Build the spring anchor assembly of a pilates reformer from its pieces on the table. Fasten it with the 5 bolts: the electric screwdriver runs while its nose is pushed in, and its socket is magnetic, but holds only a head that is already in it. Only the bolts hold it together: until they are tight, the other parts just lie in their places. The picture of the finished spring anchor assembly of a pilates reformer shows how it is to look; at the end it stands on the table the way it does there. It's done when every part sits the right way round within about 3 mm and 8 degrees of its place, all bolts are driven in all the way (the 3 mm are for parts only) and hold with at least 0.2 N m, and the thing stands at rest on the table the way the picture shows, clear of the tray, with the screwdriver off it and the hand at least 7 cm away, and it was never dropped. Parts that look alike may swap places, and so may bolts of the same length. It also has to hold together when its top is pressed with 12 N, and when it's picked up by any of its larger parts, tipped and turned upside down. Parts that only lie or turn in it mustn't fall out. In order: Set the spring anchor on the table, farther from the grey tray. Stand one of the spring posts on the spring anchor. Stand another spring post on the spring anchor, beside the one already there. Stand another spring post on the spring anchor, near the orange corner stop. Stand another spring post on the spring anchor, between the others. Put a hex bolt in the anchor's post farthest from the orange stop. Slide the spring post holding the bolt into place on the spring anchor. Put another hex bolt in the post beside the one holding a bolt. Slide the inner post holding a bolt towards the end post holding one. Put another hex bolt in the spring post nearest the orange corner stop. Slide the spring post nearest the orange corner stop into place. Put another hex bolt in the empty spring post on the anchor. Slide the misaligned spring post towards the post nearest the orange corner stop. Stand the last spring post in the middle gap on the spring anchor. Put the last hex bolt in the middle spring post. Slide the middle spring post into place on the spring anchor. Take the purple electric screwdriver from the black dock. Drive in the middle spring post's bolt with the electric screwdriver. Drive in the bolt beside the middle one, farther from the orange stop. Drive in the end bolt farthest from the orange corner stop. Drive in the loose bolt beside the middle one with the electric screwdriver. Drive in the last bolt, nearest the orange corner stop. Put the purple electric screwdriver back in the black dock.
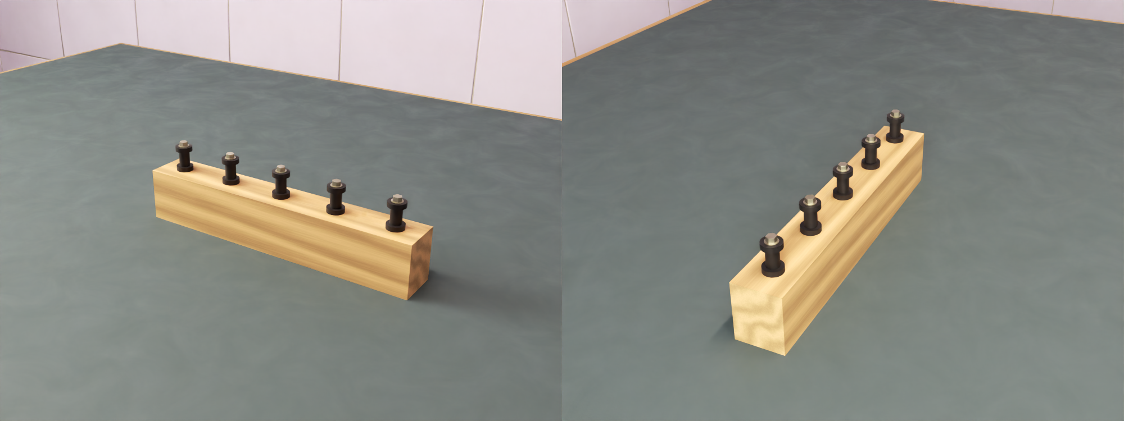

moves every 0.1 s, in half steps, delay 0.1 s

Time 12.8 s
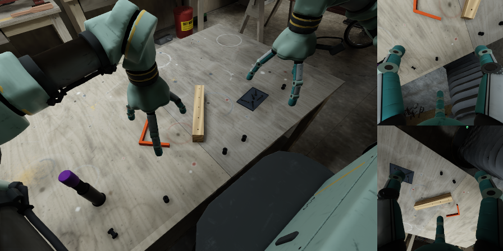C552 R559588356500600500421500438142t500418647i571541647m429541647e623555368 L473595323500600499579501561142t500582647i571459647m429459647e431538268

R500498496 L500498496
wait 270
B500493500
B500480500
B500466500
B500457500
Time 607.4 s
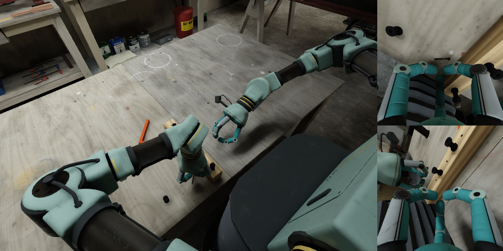C552 R517643345434553447541585533012t500486632i512507633m488507633e620583386 L495654313500600499474501597013t500514632i513493632m488493633e440583271

L496550488
L496542492500496500500
L498532496
L500526498
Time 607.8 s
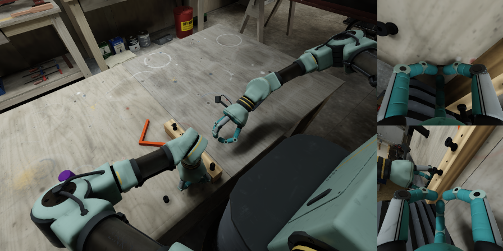C552 R517643344434553447541585533012t500486632i512507633m488507633e620583386 L494663311500600500470500595013t500514632i513493632m488493633e441590268

L502518498
hold
L502504498
hold
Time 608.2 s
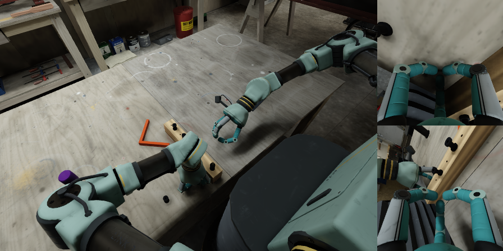C552 R517643345434553447541585533012t500486632i512507633m488507633e620583386 L494666311500600500470500595012t500513631i513493632m488493633e441591268

Lt500501502
hold
Lt500502503
Lt500503503
hold
Lt500504504
L500502498
hold
Lt500504504
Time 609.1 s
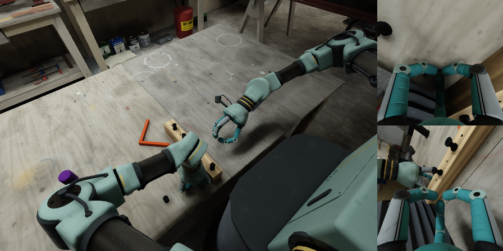C552 R517643344434553447541585533012t500486632i512507633m488507633e619583386 L494666311500600500470500595012t500513631i513493633m488493633e441591268

Lt500505504
hold
Lt500505505
Lt500505505
Lt500506505
hold
Lt500505505i499500500
Lt500498502i496502500m504503500
Lt500497501
Lt500496501i496503500m504503500
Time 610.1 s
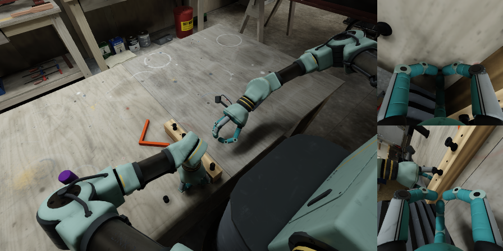C552 R517643344434553447541585533012t500486632i512507633m488507633e619583386 L494666312500600500470500595006t500510632i510494633m490494633e441591268

Lt500497501i498501500m505502500
Lt500497501i501500500m505502500
Lt500497501i501500500m505503500
Lt500501501i498501499m502502498
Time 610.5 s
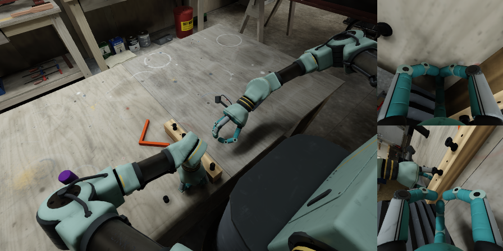C552 R517643344434553447541585533012t500486632i512507633m488507633e619583386 L494666311500600500470500595001t500506631i510494633m493495634e441591268

Lt500500499i495503498m503503496
Lt500499499i494503497m504504495
hold
Lm504503497
hold
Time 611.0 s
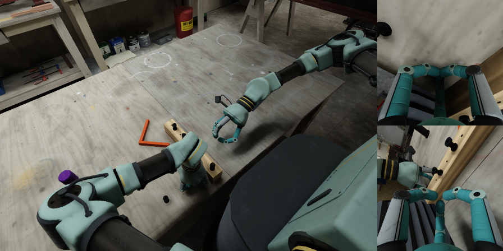C552 R517643344434553447541585533012t500486632i512507633m488507633e619583386 L494666311500600500470500595000t500506631i507496632m494495633e441591268

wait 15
L496500498
L490500498
L480500501
L470500503
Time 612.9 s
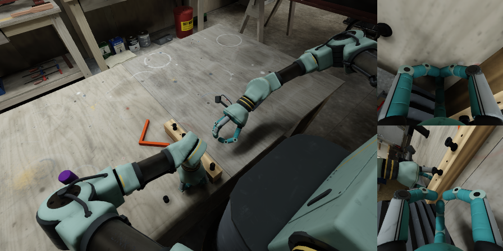C552 R517643344434553447541585533012t500486632i512507633m488507633e619583386 L494666311500600500470500595000t500506631i507496632m493495633e441591268

L462502503
L456502503
L454502504m504503498
L454502504
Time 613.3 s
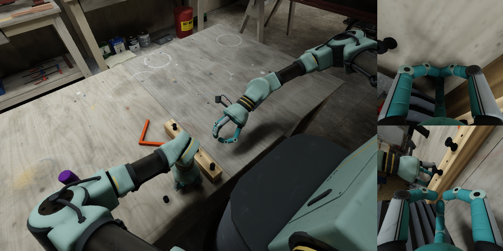C552 R517643344434553447541585533012t500486632i512507633m488507633e619583386 L488666312500600500470500595000t500506631i507496632m494496632e440590265

L454500504i497502498
L454498504
L458498503
L458498505
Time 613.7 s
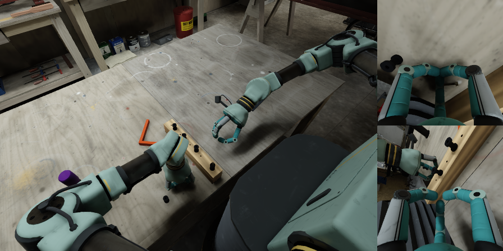C552 R517643344434553447541585533012t500486632i512507633m488507633e619583386 L481667313500600500470500595000t500507631i507496632m494496633e438588261

L460498505
L464496505
L474498503
L482498501
